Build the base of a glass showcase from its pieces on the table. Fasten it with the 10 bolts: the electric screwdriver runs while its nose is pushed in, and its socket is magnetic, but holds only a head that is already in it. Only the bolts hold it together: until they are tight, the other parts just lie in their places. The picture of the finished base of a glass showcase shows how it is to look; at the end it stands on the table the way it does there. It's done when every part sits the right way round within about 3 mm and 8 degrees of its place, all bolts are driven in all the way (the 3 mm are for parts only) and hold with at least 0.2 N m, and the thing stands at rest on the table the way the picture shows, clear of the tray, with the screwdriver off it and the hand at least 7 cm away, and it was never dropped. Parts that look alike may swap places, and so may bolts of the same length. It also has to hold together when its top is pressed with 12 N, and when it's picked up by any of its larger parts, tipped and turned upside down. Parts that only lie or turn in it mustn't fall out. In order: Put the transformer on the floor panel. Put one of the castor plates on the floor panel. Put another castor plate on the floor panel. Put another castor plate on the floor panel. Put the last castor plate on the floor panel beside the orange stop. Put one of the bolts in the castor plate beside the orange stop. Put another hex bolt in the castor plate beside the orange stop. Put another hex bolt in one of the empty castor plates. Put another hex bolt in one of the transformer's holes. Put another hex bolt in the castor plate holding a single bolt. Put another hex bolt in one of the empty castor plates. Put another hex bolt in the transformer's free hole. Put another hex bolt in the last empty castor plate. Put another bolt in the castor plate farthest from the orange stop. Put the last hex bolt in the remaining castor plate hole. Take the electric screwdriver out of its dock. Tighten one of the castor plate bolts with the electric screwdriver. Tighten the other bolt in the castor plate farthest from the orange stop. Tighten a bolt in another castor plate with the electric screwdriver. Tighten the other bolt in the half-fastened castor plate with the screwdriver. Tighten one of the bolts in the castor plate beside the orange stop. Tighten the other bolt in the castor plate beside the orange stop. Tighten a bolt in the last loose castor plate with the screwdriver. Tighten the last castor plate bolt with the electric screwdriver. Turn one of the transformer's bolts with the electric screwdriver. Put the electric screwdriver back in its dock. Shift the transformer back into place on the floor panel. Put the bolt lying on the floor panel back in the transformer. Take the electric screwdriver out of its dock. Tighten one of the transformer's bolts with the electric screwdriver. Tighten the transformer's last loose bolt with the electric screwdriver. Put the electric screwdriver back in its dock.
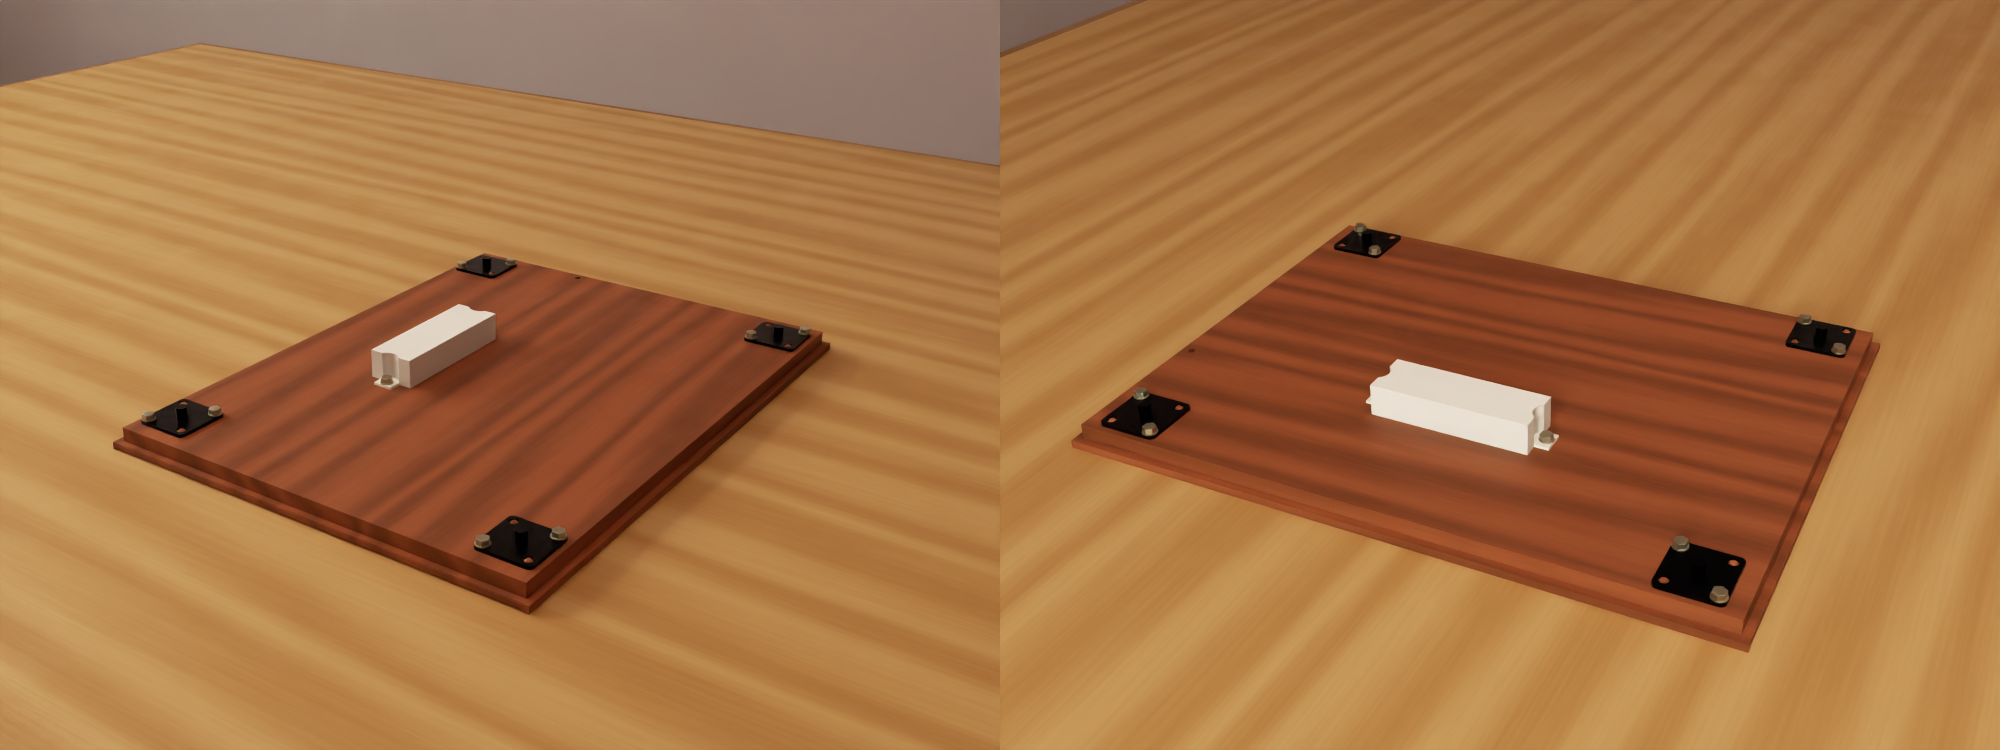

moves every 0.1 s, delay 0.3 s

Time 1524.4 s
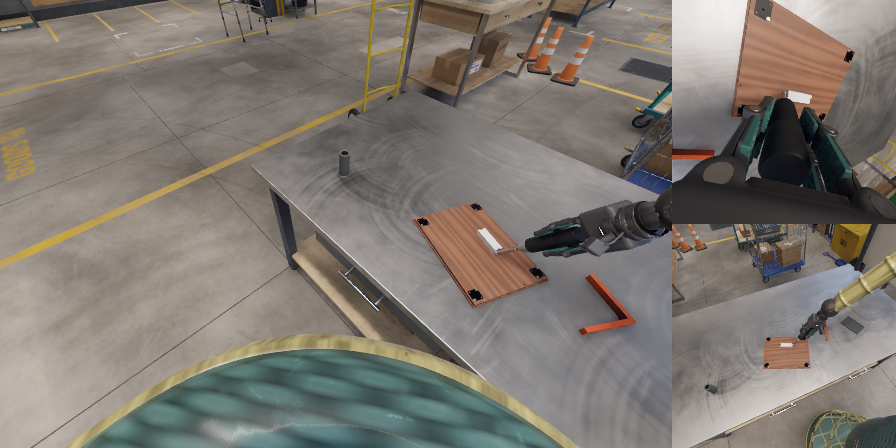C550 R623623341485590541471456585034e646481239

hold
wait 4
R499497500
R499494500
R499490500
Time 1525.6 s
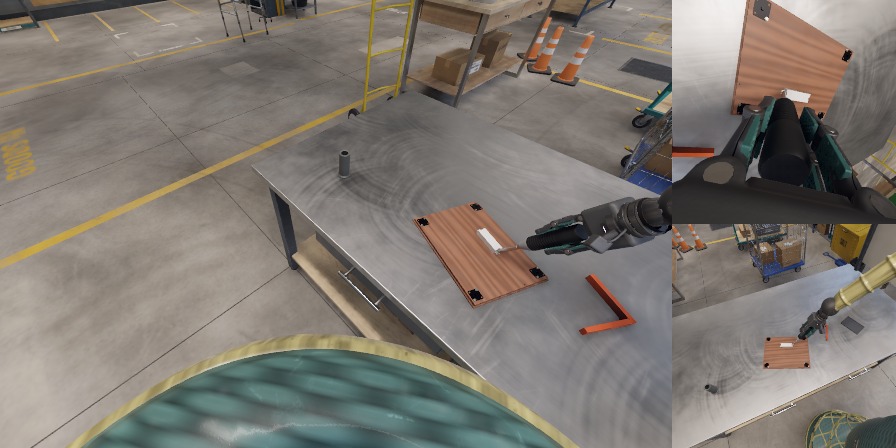C550 R623621341485590541471456585034e646481237

R490486523493500497500
R488489533490500496500
R484492541487500495500e472492558
R480492547486500494500
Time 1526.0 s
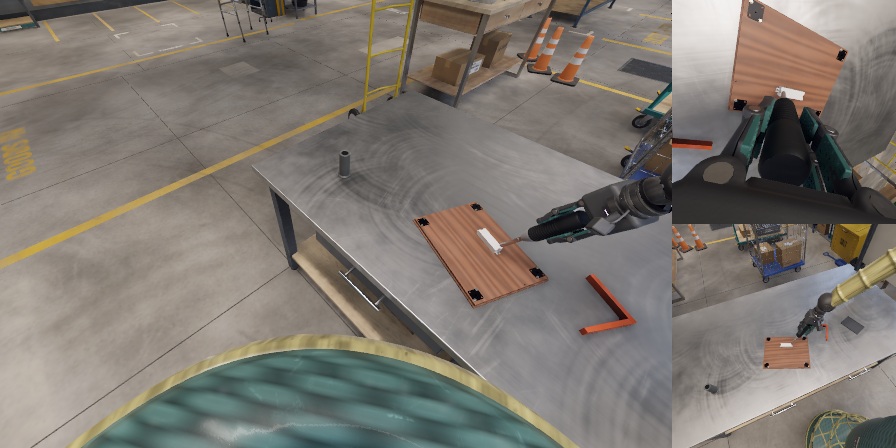C550 R621615346487592536470461587034e642477239

R478493546487500494500
R480497542488500495500e482512556
R484502535490500496500
R490507526493500497500
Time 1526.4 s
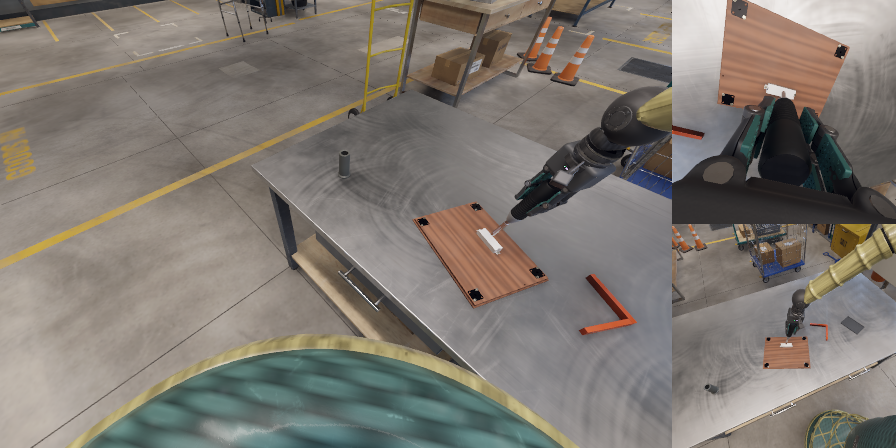C550 R614611363495598517468482593034e630473262

R493506516496500498500
R495502507
R498499502500500500500
hold
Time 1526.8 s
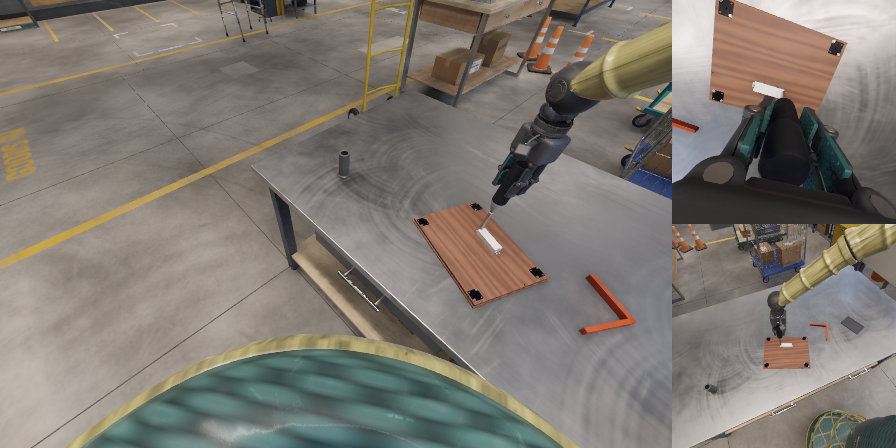C550 R608614377500600502467498594034e622478283

hold
hold
hold
R500499499499500500500
